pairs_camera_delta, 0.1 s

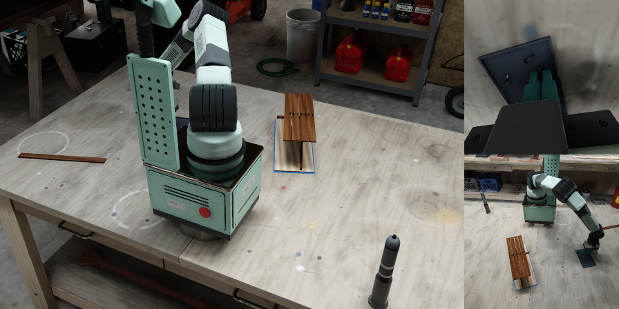R -245 -103 1843, 2 80 60, -96 -16 24, 6. Camera 1003, -1 -81 -58

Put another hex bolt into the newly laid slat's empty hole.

position x=+5 y=-15 z=-10 rotation rx=+0.4 ry=+1.6 rz=+0.4 grip=-6
